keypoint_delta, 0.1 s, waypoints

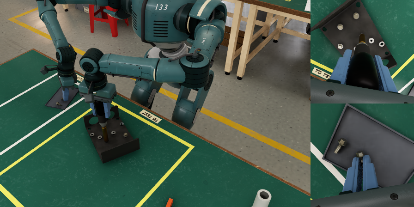R -407 850 1033, -19 98 -8, -42 -1 91, 5. L -194 703 769, 0 100 0, -95 0 32, 36. Base. Camera 867, -1 65 76, 100 1 0

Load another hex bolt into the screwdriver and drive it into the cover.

R500491500498501505502501496 L499502498536499492468499515 B500500500
